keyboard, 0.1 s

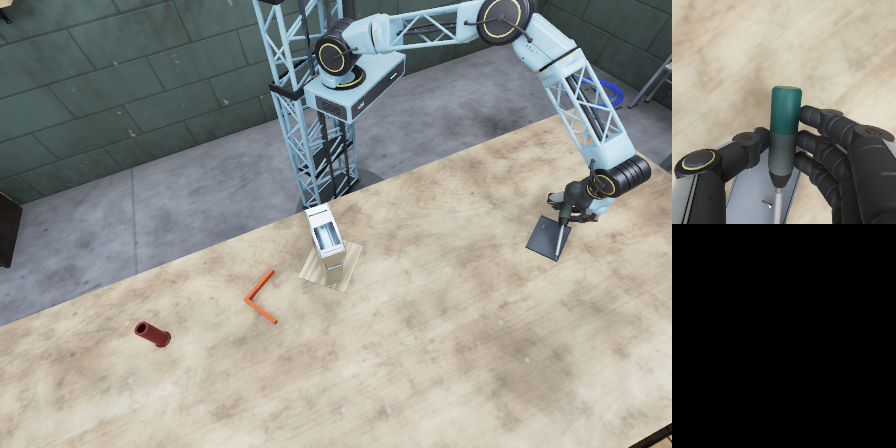R 653 900 633, 13 93 35, 93 0 -36, 25, tips 0 -26 175, 30 23 178, 0 23 178, -30 22 178. Base. Camera 970, -8 82 56, 100 10 0

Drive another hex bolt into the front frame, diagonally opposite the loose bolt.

> w1 x15
